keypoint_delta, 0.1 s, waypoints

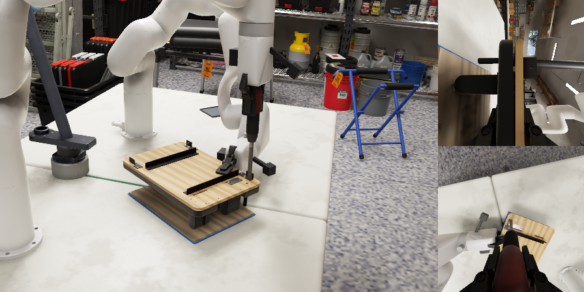R 94 325 985, 3 100 -8, -46 -5 -89, 33. L 42 528 1014, -38 2 -92, -2 -100 -2, 24. Camera 610, 2 40 91, 100 -5 0

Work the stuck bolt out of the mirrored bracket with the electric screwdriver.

R500501499484499473513503530 L496502498500531501499483501
